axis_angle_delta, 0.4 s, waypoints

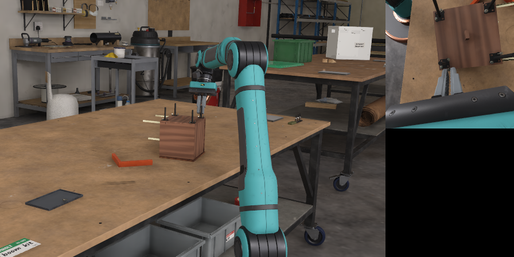R 568 -471 179, -13 37 -92, 94 33 0, 6. Base. Camera -501 1337 555, 51 -83 -21, -85 -53 3

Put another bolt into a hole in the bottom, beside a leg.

position: 0.0 0.1 -0.3; rotation: -0.80 -0.58 -0.15 0.3; gripper: 0.0
base: 0.0 0.0 0.0
